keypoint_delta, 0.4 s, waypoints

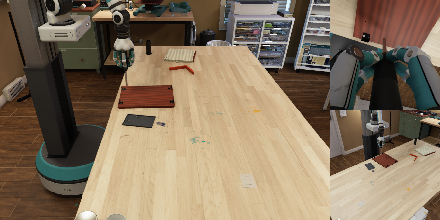R -219 552 1405, 1 100 -2, -56 -1 -83, 26, tips 0 -19 146, 18 -7 145, 14 16 146, -13 19 146, -20 -6 146. Base. Camera 1505, 0 52 86, 100 0 0

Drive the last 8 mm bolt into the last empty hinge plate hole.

R475514546490499489508499513t501524485i466513471m476470471r522470474l536512473 B500500500
